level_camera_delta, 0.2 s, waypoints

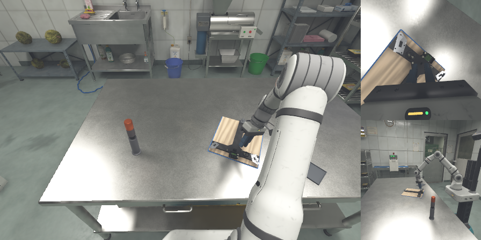R 302 655 525, -30 94 -18, -87 -34 -35, 17. Base. Head 0 43. Camera 731, 0 69 73, 100 0 0

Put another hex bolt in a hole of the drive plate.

R521499494510510513500 B500500500
